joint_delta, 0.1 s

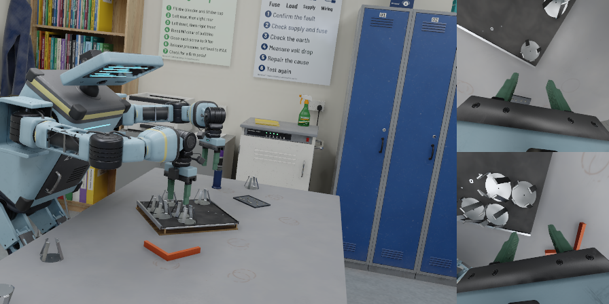R joints 117 14 -87 87 -93 93 0, 523 -20 130, 1 0 -100, 95 -31 1, 62. L joints 122 60 -85 104 -87 97 -74, 501 334 182, 0 0 -100, -88 48 0, 58. Torso joints 370. Base. Camera 1172 -1568 649, -29 94 -20, 94 32 11

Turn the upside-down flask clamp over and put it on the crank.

R493584497577502498627505 L496500497499497496499500 T503 B500500500
